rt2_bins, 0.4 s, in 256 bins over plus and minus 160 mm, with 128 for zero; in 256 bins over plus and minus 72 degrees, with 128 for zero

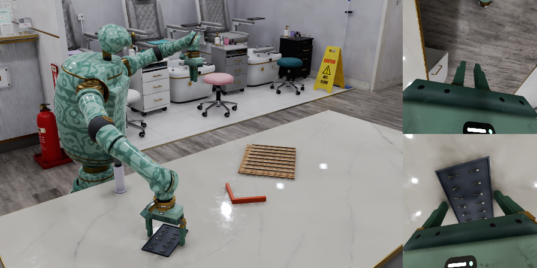R 451 -672 14, 0 0 -100, -94 34 1, 108. L 465 357 282, 0 0 -100, -63 77 0, 20. Base. Camera 635 -1744 816, -6 92 -38, 100 6 0

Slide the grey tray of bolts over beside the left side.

0 127 128 126 128 128 128 5 128 128 128 128 128 128 207 128 128 128
